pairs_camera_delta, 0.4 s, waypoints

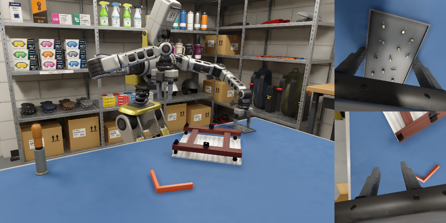R -12 -63 1109, -1 96 27, 84 15 -51, 43. L 459 96 1548, -1 96 27, 88 -12 46, 96. Base. Camera 507, 1 -96 -26

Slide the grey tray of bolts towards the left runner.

R: position x=-1 y=+0 z=+0 grip=-1 | L: position x=-48 y=+2 z=-14 rotation rx=-0.1 ry=+0.1 rz=+0.4 grip=-10 | base forward=+0 left=+0 turn_left=-0.1
